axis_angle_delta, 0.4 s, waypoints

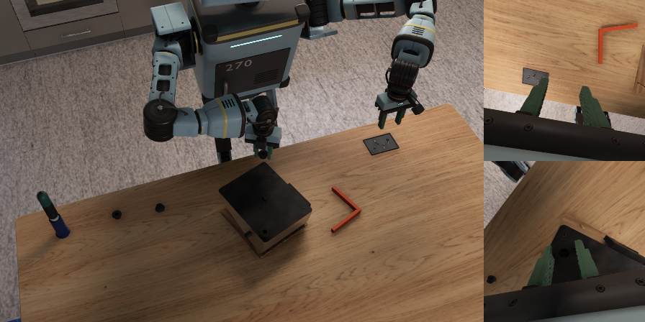R 374 -57 948, 0 0 -100, 50 86 0, 32. L 471 330 1067, 0 0 -100, 0 -100 0, 48. Base. Camera 1402 -428 2300, -59 17 -79, 31 95 -2

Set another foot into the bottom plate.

right position: -0.1 0.0 -3.5; gripper: 0.1
